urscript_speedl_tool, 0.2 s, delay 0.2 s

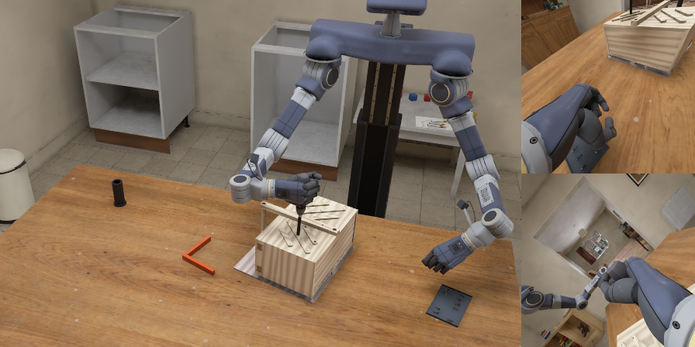R 193 882 1367, 87 -4 49, 48 -12 -87, 0, tips 35 64 103, 20 38 68, 5 36 68, -9 33 63, -22 31 61. L 549 1143 1304, -21 91 36, 87 0 49, 4, tips 17 -33 106, 18 -61 108, 6 -43 74, -10 -40 66, -21 -39 59. Base. Camera 1230, 1 53 85, 100 -2 0

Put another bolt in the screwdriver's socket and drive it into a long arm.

speedl(in_tool([-0.007, 0.001, -0.004, 0.00, 0.00, 0.00]), a=5) # right
rq_move(255) # right
set_thumb([0.000, 0.000, 0.000]) # right
set_index([0.000, 0.000, 0.000]) # right
set_middle([0.000, 0.000, 0.000]) # right
set_ring([0.000, 0.000, 0.000]) # right
set_little([0.000, 0.000, 0.000]) # right
speedl(in_tool([0.000, 0.000, 0.000, 0.00, 0.00, 0.00]), a=5) # left
rq_move(243) # left
set_thumb([0.000, 0.000, 0.000]) # left
set_index([0.000, 0.000, 0.000]) # left
set_middle([0.000, 0.000, 0.000]) # left
set_ring([0.000, 0.000, 0.000]) # left
set_little([0.000, 0.000, 0.000]) # left
set_base([0.000, 0.000, 0.00])
